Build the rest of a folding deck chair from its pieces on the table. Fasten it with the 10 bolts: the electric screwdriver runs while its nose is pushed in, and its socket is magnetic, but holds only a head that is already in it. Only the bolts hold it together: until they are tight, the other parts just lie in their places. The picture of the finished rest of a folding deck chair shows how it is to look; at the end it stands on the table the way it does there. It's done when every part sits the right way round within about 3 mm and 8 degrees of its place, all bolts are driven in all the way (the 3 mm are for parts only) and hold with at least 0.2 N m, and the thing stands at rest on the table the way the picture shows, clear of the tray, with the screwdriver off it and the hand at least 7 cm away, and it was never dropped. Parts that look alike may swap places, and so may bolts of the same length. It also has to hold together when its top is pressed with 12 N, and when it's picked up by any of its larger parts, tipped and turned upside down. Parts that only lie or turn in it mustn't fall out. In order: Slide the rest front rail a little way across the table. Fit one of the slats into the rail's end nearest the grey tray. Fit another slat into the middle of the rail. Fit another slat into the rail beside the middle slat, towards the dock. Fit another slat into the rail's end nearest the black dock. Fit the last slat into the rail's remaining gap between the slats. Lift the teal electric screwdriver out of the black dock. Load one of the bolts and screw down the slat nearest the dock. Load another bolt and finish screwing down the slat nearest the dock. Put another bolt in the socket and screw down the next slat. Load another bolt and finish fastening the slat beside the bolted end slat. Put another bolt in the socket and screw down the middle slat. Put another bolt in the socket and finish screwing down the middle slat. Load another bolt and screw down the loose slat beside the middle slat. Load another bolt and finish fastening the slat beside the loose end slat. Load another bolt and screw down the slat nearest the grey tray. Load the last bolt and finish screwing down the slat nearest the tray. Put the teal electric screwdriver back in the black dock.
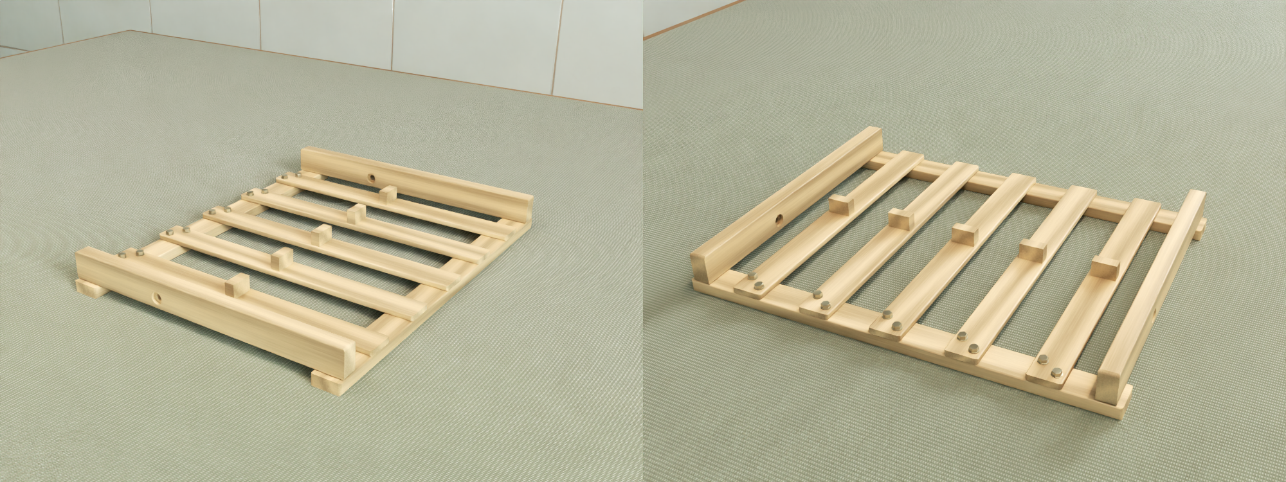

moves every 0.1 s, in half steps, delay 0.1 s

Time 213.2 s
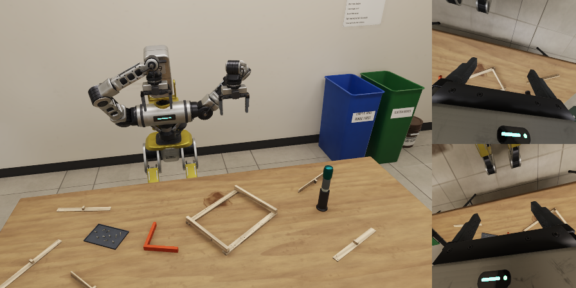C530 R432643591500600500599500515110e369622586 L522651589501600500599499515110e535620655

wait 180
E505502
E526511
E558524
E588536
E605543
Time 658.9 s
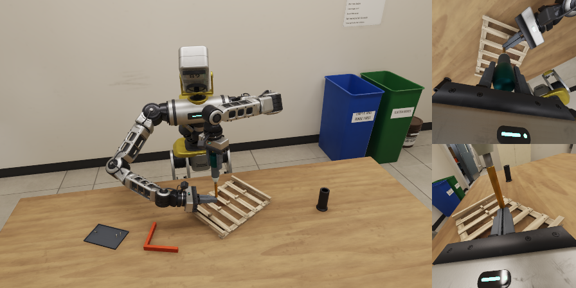C530 R498708502597519514514500401001e389690540 L498667502501600500425500567037e556620543

hold
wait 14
R500500500500500500514
R500502500500500500510
hold
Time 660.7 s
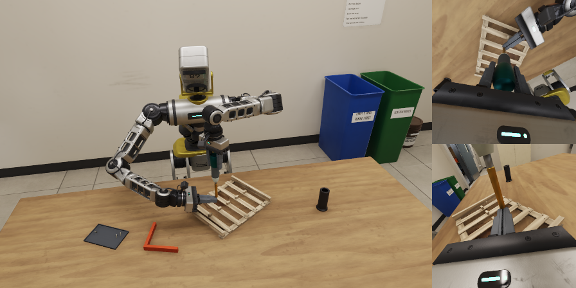C530 R498708502597519514514500401001e389690540 L498667502501600500426500567037e557620543

hold
R494498500 L504494500
R478496497 L514488500
R458494493 L528490493
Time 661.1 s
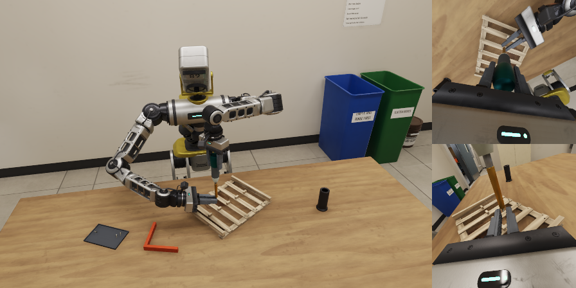C530 R498708502597519514514500401011e389690540 L498667502500600500425500567037e557620543

R434494488496498502500 L543508475
R416498482490496508500 L555526459
R405508473475494521500 L565536452
R399516469459488533500 L565538452
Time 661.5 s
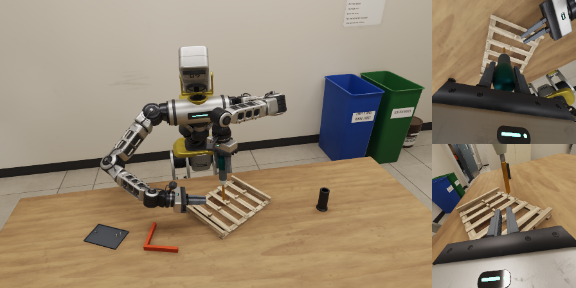C530 R484707499597522514515497401011e381687543 L507669497500600501426500567037e561622544

R397520465451482541500 L555538459
R395522465449476547500e472442495 L539536469
R393522467449472549500 L525536481
R391520465451468549500 L512534490
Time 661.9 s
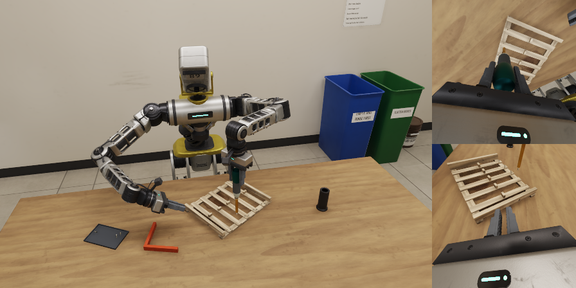C530 R462711492584553512532471410011e373675543 L519678488500600501425500567037e565628543

R391520465457462549500 L504532498
R389520465461458551503 L502524500
R389518465463456551500 L502510500
R389516465469454551496
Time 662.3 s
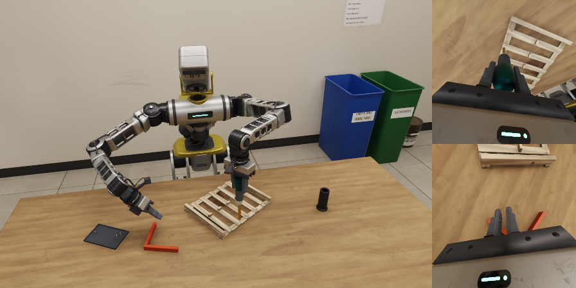C530 R438715485555583508567462436014e371667542 L521685487501600500426500567037e566632543

R389514465475452551500
R391514465479452549500
R395512467485456546500
R407512469491466536500
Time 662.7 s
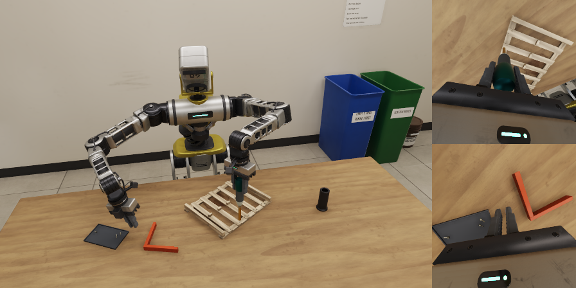C530 R413718477519598503594483471010e371663540 L521685487501600500426500567037e566632543

R433520478495480520500
R458528487498492510500
R480532495
R496528498
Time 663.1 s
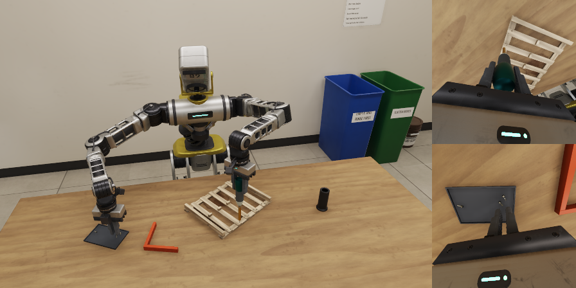C530 R397723472501600500599499488010e372662539 L521685487501600500426500567037e566632543

hold
R502504500
hold
hold
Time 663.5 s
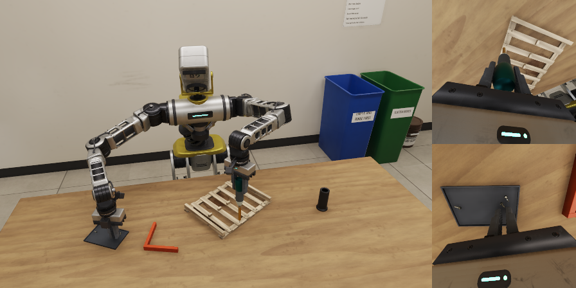C530 R397726472500600500599500488010e373664539 L521685487501600500426500567037e566632543

hold
hold
hold
hold
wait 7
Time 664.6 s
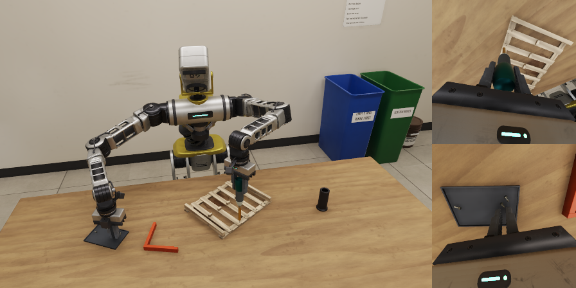C530 R397726472500600500599500488010e373664539 L521685487501600500426500567037e566632543

hold
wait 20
L500500500
L500502500
L500502500
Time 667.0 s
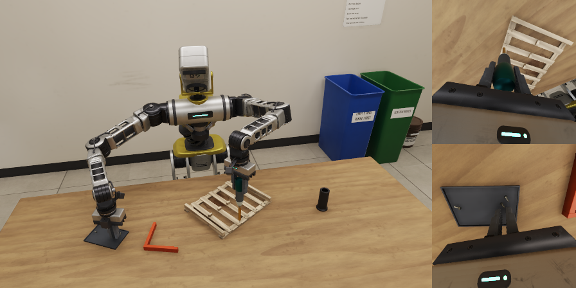C530 R397726472500600500599500488010e373664539 L521685487501600500426500567037e566632543

L500502500
L500502500
L500502500
hold
